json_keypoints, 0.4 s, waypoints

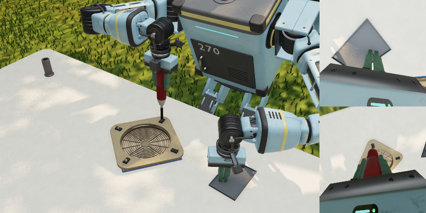R 365 -101 200, 0 -1 -100, -1 100 -1, 36. L 473 221 15, 0 0 -100, 53 -85 0, 6. Base. Camera 1142 477 837, -63 -48 -61, -59 81 -2
{"right": {"points": [365.7, -100.6, 319.9, 365.3, -129.1, 200.1, 364.8, -73.5, 199.8]}, "left": {"points": [473.1, 221.3, 135.1, 480.3, 210.1, 15.1, 466.5, 232.1, 15.1]}, "base": [0.0, 0.0, 0.000]}

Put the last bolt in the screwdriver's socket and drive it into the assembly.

{"right": {"points": [365.5, -100.6, 316.0, 365.1, -124.1, 196.1, 364.7, -78.5, 195.8]}, "left": {"points": [471.9, 222.8, 137.6, 477.5, 214.2, 17.6, 466.9, 231.1, 17.6]}}
